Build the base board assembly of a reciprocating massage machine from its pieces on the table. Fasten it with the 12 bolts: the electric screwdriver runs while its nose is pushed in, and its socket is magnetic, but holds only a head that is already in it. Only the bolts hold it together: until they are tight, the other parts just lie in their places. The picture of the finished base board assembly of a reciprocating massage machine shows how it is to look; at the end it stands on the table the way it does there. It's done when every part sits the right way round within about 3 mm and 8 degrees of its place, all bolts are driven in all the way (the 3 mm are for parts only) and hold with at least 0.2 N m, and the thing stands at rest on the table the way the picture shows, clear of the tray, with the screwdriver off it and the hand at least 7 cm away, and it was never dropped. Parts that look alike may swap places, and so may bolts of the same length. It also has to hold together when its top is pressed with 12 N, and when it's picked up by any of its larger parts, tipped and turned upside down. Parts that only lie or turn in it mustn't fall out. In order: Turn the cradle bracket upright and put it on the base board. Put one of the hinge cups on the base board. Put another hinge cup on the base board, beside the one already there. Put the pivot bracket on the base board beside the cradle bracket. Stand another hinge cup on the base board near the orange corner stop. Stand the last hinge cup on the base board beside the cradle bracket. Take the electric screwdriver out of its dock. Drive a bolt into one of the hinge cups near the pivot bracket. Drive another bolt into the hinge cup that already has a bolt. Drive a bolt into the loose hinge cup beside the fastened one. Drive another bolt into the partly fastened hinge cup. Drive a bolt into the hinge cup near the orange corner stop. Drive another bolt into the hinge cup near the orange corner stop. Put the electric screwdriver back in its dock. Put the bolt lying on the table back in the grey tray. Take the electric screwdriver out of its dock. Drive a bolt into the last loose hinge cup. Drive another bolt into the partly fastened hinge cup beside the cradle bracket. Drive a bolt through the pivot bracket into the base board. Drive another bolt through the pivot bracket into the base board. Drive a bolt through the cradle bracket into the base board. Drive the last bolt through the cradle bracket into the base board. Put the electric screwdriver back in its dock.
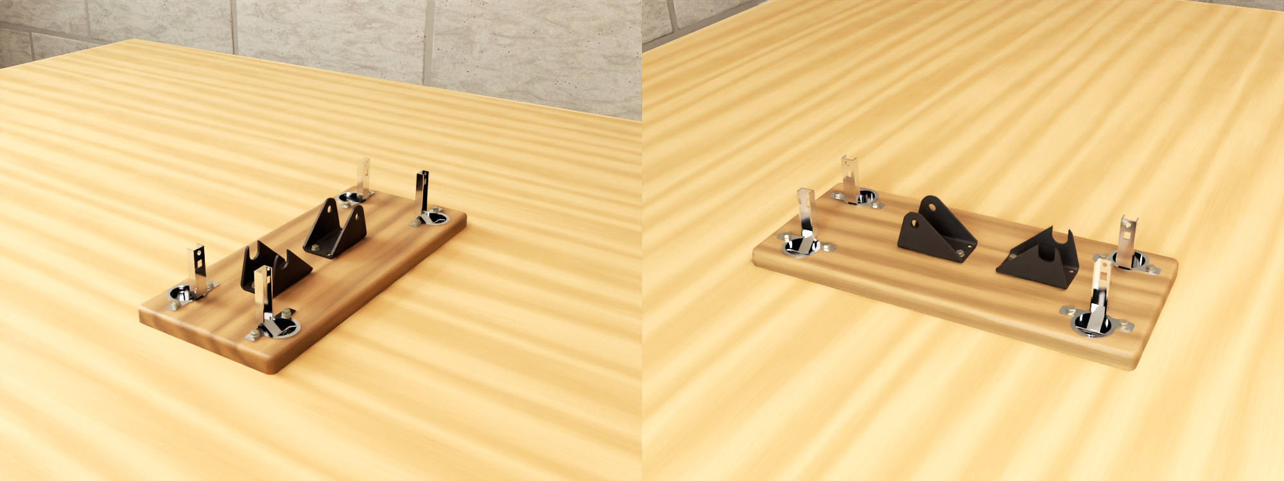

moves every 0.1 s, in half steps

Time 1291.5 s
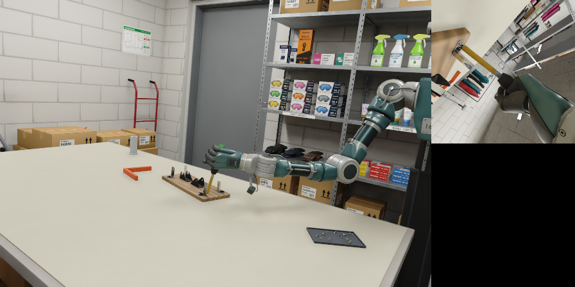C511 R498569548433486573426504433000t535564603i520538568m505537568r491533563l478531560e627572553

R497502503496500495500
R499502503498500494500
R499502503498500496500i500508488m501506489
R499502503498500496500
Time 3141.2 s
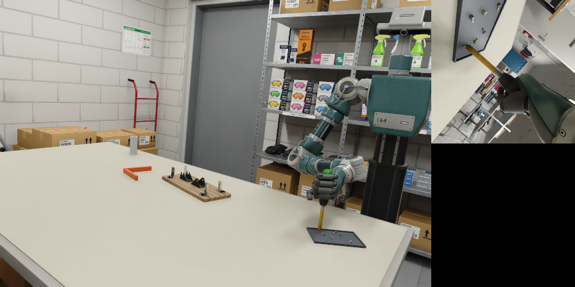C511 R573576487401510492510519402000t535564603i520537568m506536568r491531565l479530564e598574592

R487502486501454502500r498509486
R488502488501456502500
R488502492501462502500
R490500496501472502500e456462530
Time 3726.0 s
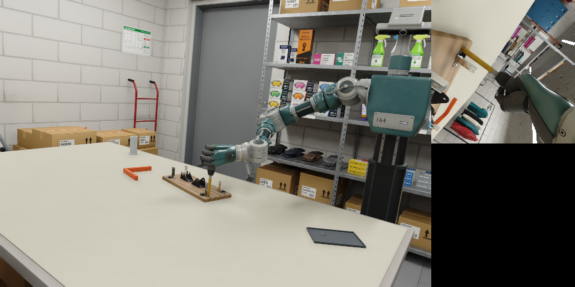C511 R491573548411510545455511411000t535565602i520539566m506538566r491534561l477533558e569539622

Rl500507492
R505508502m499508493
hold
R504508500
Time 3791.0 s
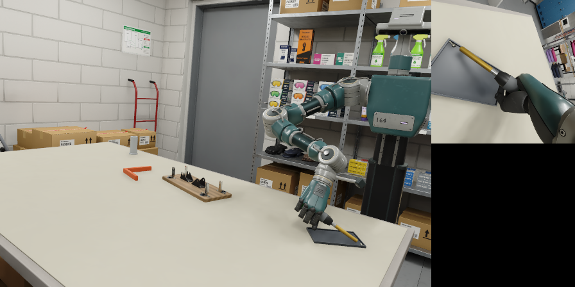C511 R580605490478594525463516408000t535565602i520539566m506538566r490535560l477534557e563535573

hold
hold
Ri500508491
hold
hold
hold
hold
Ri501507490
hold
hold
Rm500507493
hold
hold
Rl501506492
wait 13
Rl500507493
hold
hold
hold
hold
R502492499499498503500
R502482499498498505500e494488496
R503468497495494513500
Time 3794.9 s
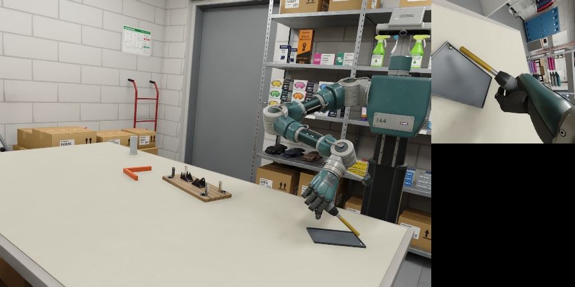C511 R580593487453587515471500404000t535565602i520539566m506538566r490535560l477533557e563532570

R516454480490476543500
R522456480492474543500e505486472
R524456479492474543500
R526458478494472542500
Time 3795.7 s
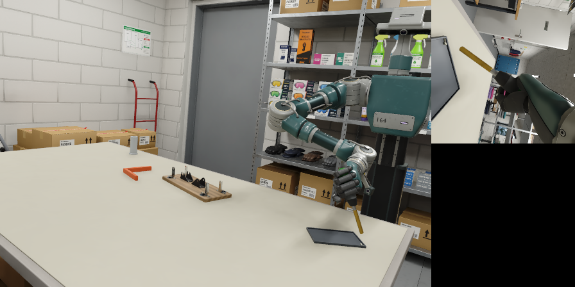C511 R589574475412543478519487403000t535565602i520539566m505538566r491535560l478534557e565527558

R539470470505466537500
R541476469506468534500r498508496
R540482472507468532500
R536496478506472525500e506476478
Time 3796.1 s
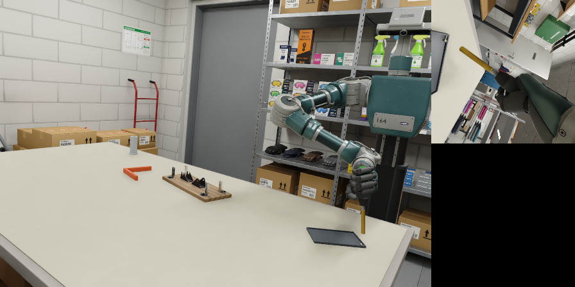C511 R597568468412520457544500410000t535565602i520539566m505538566r490535560l478534557e566521552

R528512484506478519500m500508494
R521520487505484513500
R512518493505492507500
R506510498
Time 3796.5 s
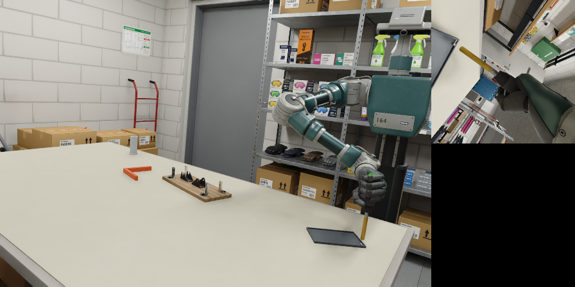C511 R601571465416511447554509416000t535565602i520539566m505538566r490535560l478534557e568520549

R504504500502498499500
Rl500507493
R503498501m501507493
hold
hold
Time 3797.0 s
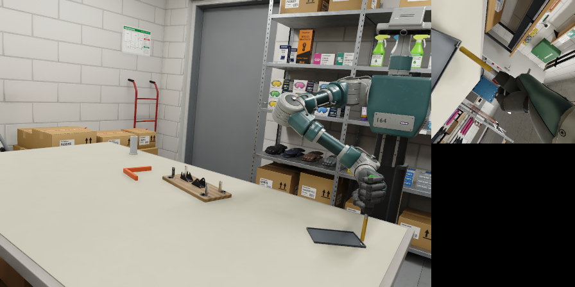C511 R602572465417512446555509417000t535565602i520539566m506538566r490535560l477534557e568520549

hold
hold
Rm500508493
hold
Rm499508494
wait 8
Rm500507493
hold
hold
hold
Rl500506492
hold
hold
hold
hold
Rl501507492
hold
hold
hold
hold
Rm500508494
hold
hold
Rl500507493
Ri501507490r500509497
hold
hold
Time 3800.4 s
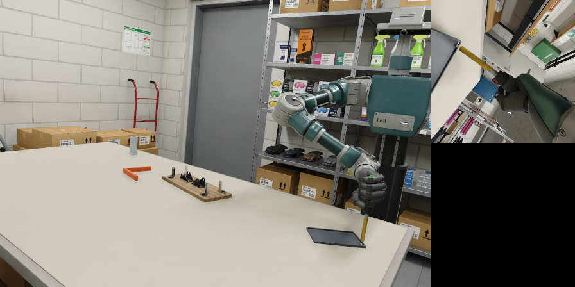C511 R602572465417512446555509417000t535565602i520539566m506538566r490535561l477534557e568520549

hold
hold
Rr498509496
hold
hold
hold
hold
hold
hold
hold
hold
Rm500507493
hold
Rr499508496
hold
hold
hold
hold
hold
hold
hold
hold
Ri500508490
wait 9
Rl501506492
hold
Rm500508494
hold
hold
hold
Ri501507491m499508494
hold
hold
hold
hold
hold
Rl500507493
Rm500508493
hold
hold
hold
hold
hold
hold
Rm501508493
hold
hold
hold
hold
hold
Rm499508494
hold
hold
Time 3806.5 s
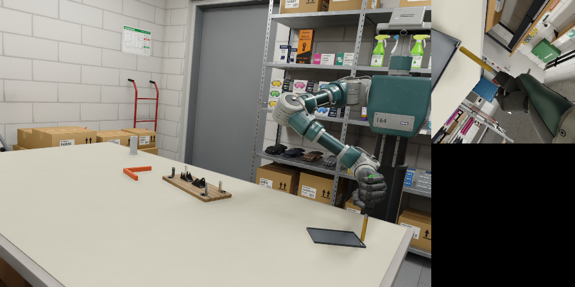C511 R602572465417512446555509417000t535565602i520539566m505538566r491535560l477534557e568520549

hold
hold
hold
Rr498509497
hold
Rm500507493
hold
hold
Rr499509496
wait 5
R502502499r499508496l500506492
R500506500500500500500
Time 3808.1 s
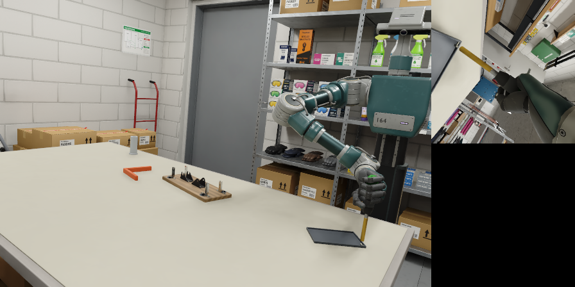C511 R601572465416512446555509417000t535565602i520539566m505538566r490535561l477534557e568520549

R502508499
R502508499
R503508501500500500500r500509496
hold
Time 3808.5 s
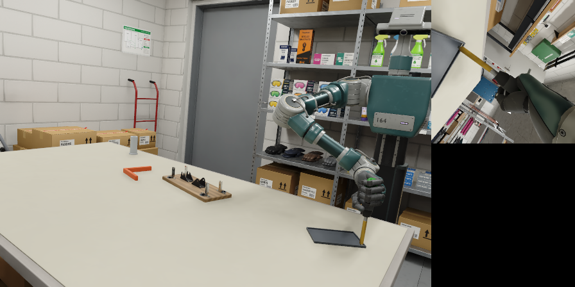C511 R601574464416511446555509417000t535565602i520539566m505538566r490535560l477533557e569522549

R503502501l501507492
hold
hold
hold
Rr498508496
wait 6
Rl500507493
hold
hold
hold
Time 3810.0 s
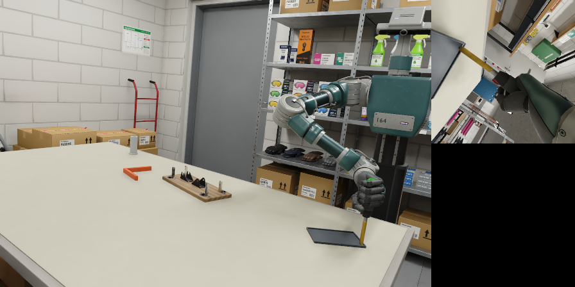C511 R601574464417512446555509417000t535565602i520539566m505538566r490535560l477534557e569522549

Rr499509496
hold
Rm501508494
hold
Ri500507490
Rm500508494
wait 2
R503500501
R501500502
R499500503i501507490
R497500503m499508493
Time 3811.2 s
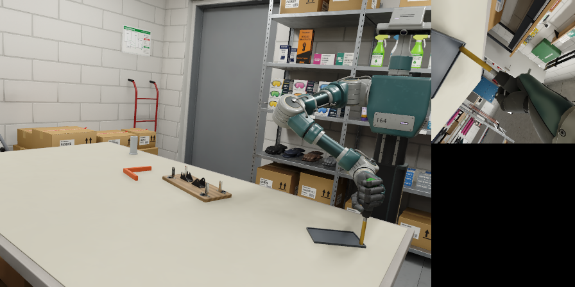C511 R601574465417512446555509417000t535565602i520539566m506538566r490535560l477534557e568522549

R495500504
R495500504
hold
R502500499
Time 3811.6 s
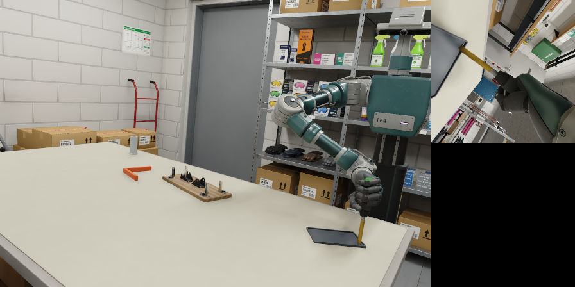C511 R600574465417512446555509417000t535565602i520539566m505538566r490535560l477534557e568522550

R505500496
R508500492
R508498492
R507498495
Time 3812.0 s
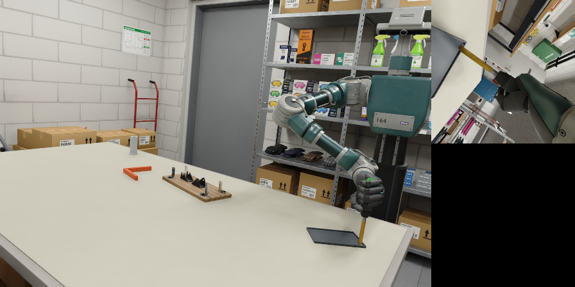C511 R600574464416512446555510417000t535565602i520539566m505538566r490535560l477534557e568522549

R506496498
hold
R503490501497502499500
R501486502497504499500
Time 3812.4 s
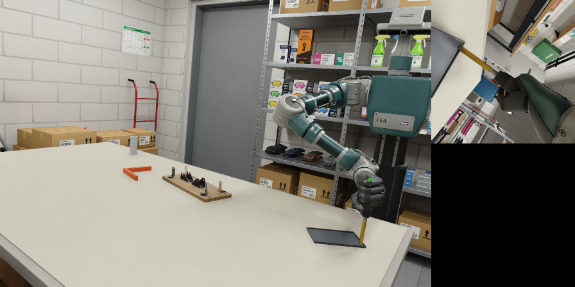C511 R601573464416512447555509417000t535565602i520539566m505538566r490535560l477534557e568522549

R494480507498510494500m500508493e498492501
R488478512495518489500r499509497
R480484519494526481500
R476496525494532476500
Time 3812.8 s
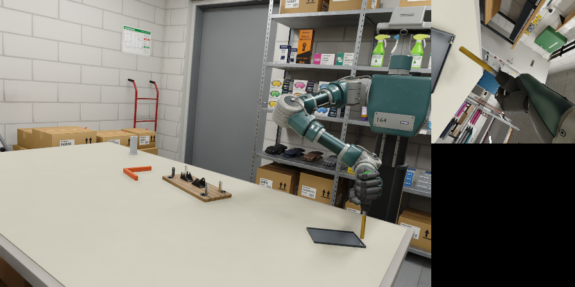C511 R597570467411517457544502410000t535565602i520539566m505538566r490535561l477534557e568522550

R472506527495536474500l501506492e500522511
R470516528496538471500
R472518527496538471500i501508491
R476522530500538470500m501508494
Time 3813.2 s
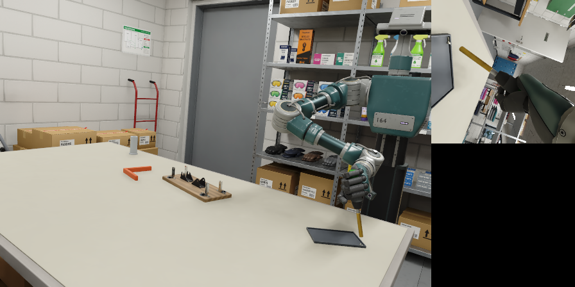C511 R590574474408536481517493402000t535565602i520539566m505538566r491535561l478534557e568528553

R479524528502536469500r499509496
R480526526504536468500e503518512
R482526525506536467500
R484528524505534465500
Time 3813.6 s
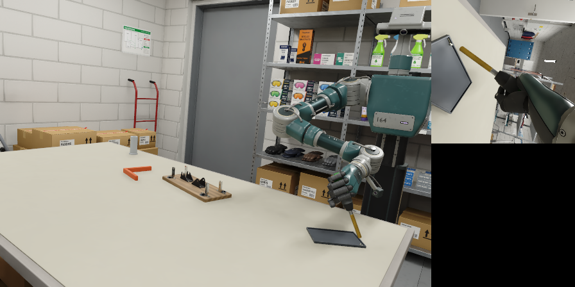C511 R586580480416554504492494401000t535565602i520539566m506538566r491535561l478534557e569533556

R486528523507532465500m499507493
R488526523509532466500
R492526521511530465500
R491526519512530462500i500507490e497506512
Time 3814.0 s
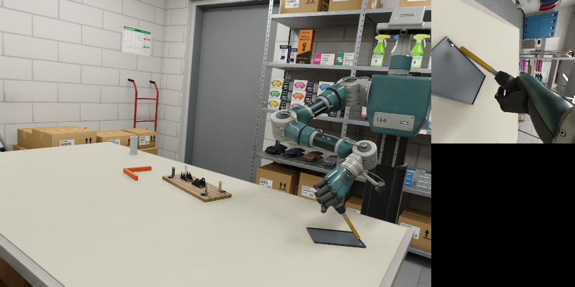C511 R583588486440575529465508407000t535565602i520539566m505538566r491535561l478534557e569536560

R493528520514528461500r499508496
R494526518514526461500
R498526516516524461500
R500526515516522461500l500507493
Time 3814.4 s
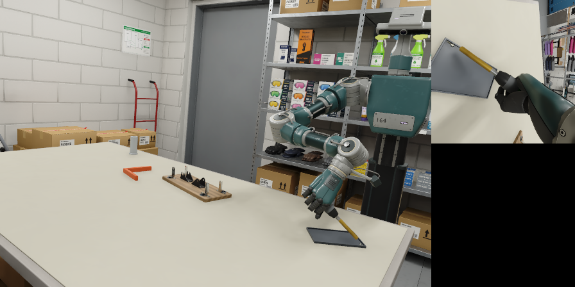C511 R582595491471583548453531418000t535565602i520539566m505538566r491535560l478534557e569538562

R501528513515518463500
R502528510515516468500
R503524507511512476500
R502516506506508484500
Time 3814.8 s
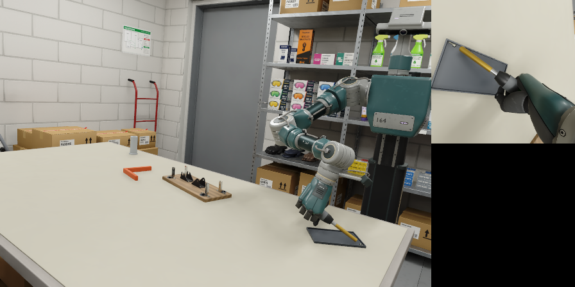C511 R583601494498581559453551428000t535565602i520539566m505538566r491535560l477534557e570541562

R502508504503504492500
hold
Rr498508496
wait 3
Ri501507490
hold
hold
Rr499509496
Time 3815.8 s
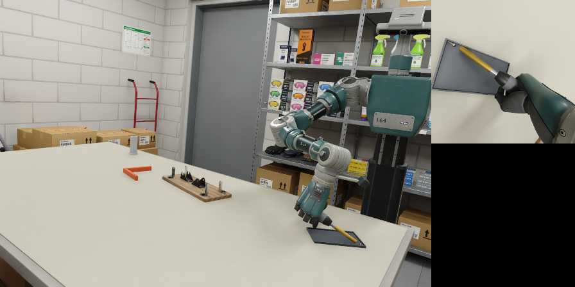C511 R583603494502580560454554430000t535565602i520539566m505538566r490535560l477534557e571542562

hold
hold
hold
Rm500508494r499509496
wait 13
Rm500507493
hold
Rr500509496
hold
hold
hold
hold
Rr498508496
hold
hold
hold
hold
hold
hold
hold
hold
hold
hold
Rm500508494
hold
hold
Ri500507490
hold
hold
hold
hold
hold
hold
hold
hold
hold
hold
Rm499507493
hold
hold
hold
Rr499509496
hold
Rm500508493
hold
Ri501507490
hold
hold
hold
Rm500508494
hold
hold
hold
hold
hold
hold
hold
hold
Rm501507493
hold
hold
hold
hold
Rm500508493
hold
Rm499508493
hold
hold
hold
hold
Rm500508494
hold
hold
hold
hold
hold
hold
hold
Rl500506493
hold
hold
hold
Rm500507493
hold
hold
hold
hold
hold
hold
hold
hold
Ri500508491
hold
hold
hold
Rl501507493
R502498499498498501500
R503502497493496503500
R505508496485494506500i501507490
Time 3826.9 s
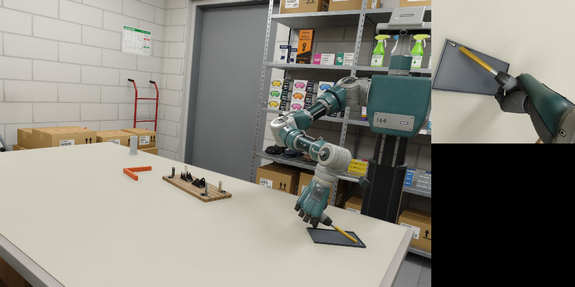C511 R583603494500581559454552428000t535565602i520539566m506538566r490535560l478534557e571542563

R505510496483492507500
R504508494483492507500
R506504493489496505500
R507502497
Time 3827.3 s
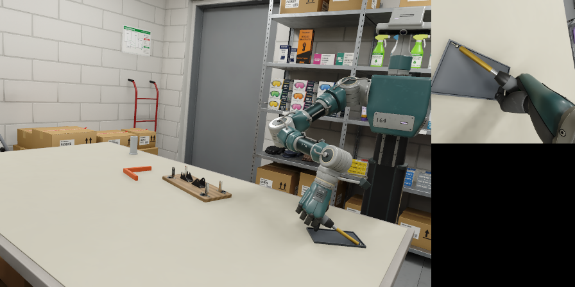C511 R583605492494586550456542421000t535565602i520539566m506538566r490535560l478534557e570543566

R508500499
R508498499
R508498499
R508498499m499508494
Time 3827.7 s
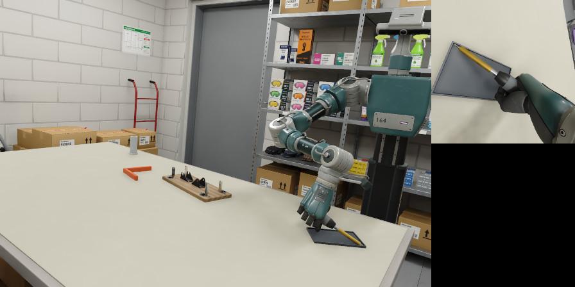C511 R585605492494587550456542421000t535565602i520539566m506538566r490535560l478534557e570543566

R508500499l500506492
R506500499498500501500
R505502496488494507500m500508494e494496511
R501504491475488513500
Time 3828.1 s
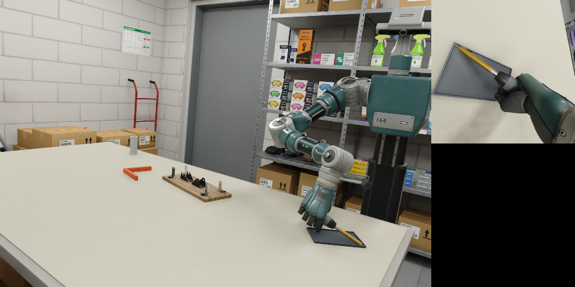C511 R585606492491588546457538418000t535565602i520539566m505538566r490535560l477534557e570543567

R497504488468484516500
R498504490469486515500
R503500497492496506500
R509496505517508493500
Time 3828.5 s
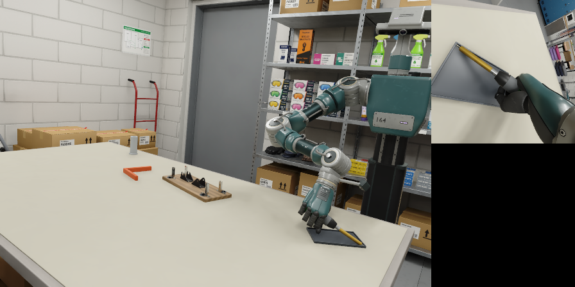C511 R584607490481594530461521410000t535565602i520539566m505538566r490535560l477534557e569544573

R510492509531514487500
R512492508533516486500
R512490508534516488500
R512488508534516488500
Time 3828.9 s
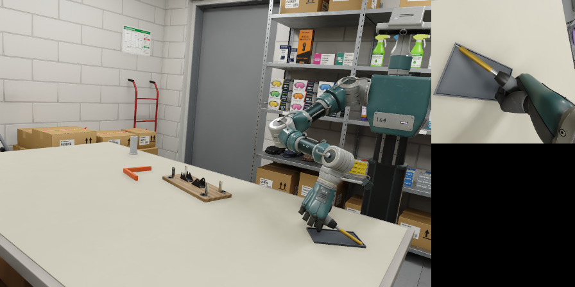C511 R586605493495586552456545422000t535565602i520539566m505538566r490535560l477534557e571543565

R512488508534516488500
R511490506531516487500m501508493
R505496502510504498500
R498504496484492509500l501507493
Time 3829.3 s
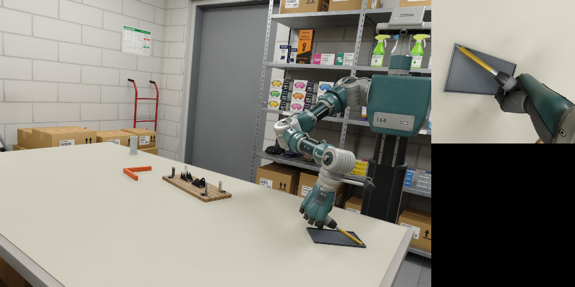C511 R587603494506575566454561435000t535565602i520539566m506538566r490535560l477534557e573543558

R496508495471486514500e482498534
R495508493468486516500
R496508491468486516500
R495508489468484516500
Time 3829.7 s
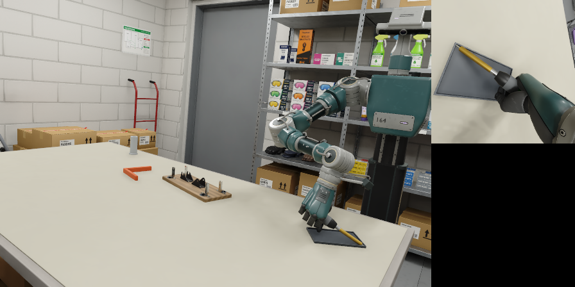C511 R585606492494587549456542421000t535565602i520539566m506538566r490535560l478534557e570543567

R495506489468484516500m499508494
R498504490468486516500
R498502494479490511500
R497496497
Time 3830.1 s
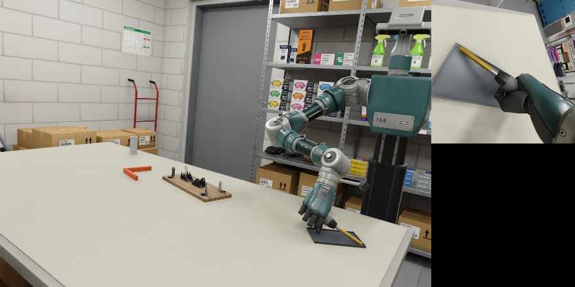C511 R583607489479595525463516409000t535565602i520539566m505538566r490535560l478534557e568544574

R494494501
R493490503
R492490506
R490490507
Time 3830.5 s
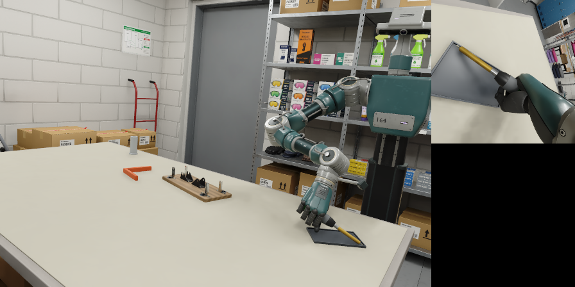C511 R581606489478594525463516408000t535565602i520539566m505538566r490535560l478534557e567543575

R493492505
Ri500508491
Rm500507493
hold
hold
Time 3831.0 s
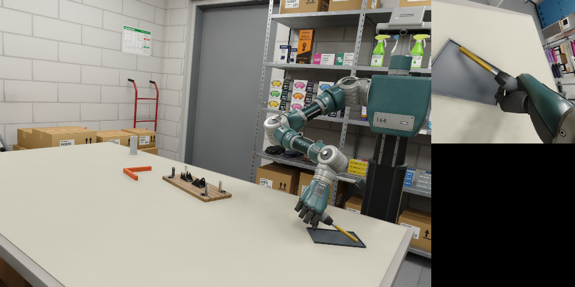C511 R580605490478594525463516408000t535565602i520539566m505538566r490535560l478534557e567543576

hold
hold
Ri501507491
Rl500506492
hold
hold
Rl500506493
hold
Ri501507490
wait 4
Rm500508494
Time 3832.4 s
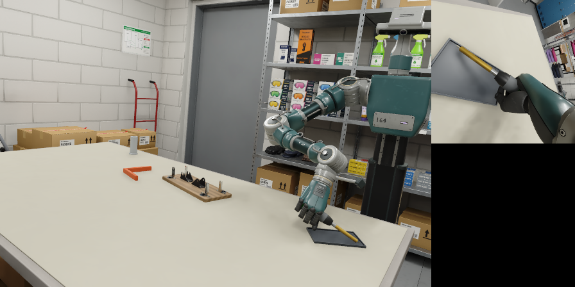C511 R580605490478594525463516408000t535565602i520539566m505538566r490535560l477534557e567543576

hold
Rl501507493
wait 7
Ri500508490
hold
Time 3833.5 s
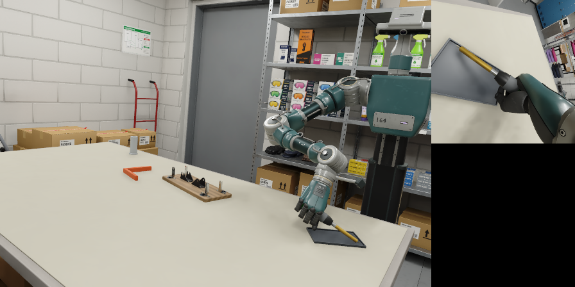C511 R580605490478594525463516408000t535565602i520539566m506538566r490535560l478534557e567543576

hold
hold
hold
hold
hold
hold
hold
hold
Ri501507490
hold
hold
Rm500507493l500506493
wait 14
Rm499508494r498509496
